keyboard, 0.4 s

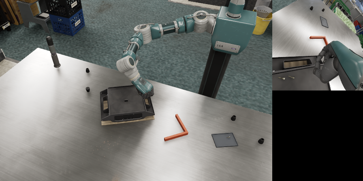R 54 891 837, 0 100 0, 90 0 -44, 0, tips 17 38 106, 19 51 108, 7 45 64, -10 42 57, -21 41 52. Base. Camera 1010, 0 71 70, 100 -1 0

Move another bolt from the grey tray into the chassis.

> a46 f19 w23 q3
